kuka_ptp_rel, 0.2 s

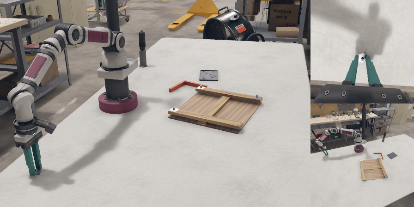R joints 96 66 58 -18 66 66, -56 -533 774, 0 0 -100, 0 -100 0, 22. Camera 624 -1317 1419, -30 86 -41, 95 31 -4

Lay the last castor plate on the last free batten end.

PTP_REL {A1 -0.01, A2 -0.12, A3 -0.05, A4 -0.08, A5 0.25, A6 -0.05}
